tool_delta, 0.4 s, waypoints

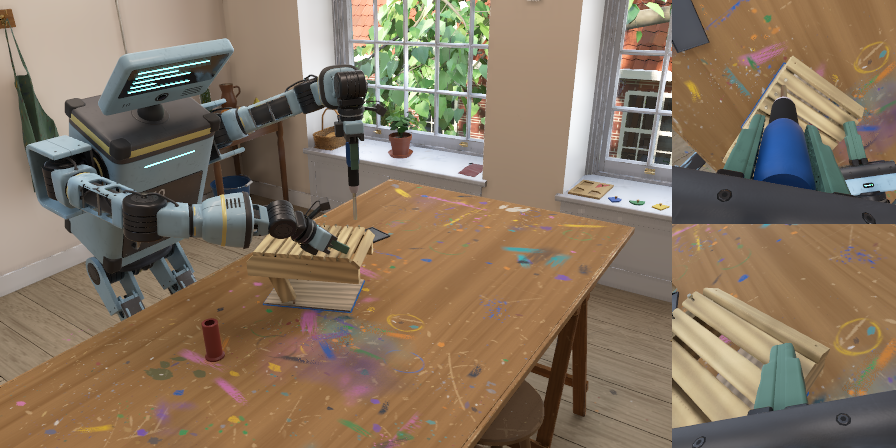R -18 678 1383, 69 60 40, 50 0 -86, 0. L 20 499 1541, 0 100 0, 12 0 -99, 36. Base. Camera 868, -2 40 92, 100 6 0

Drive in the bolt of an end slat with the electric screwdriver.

R499499501500500500501 L500500499500500500490 B500500500
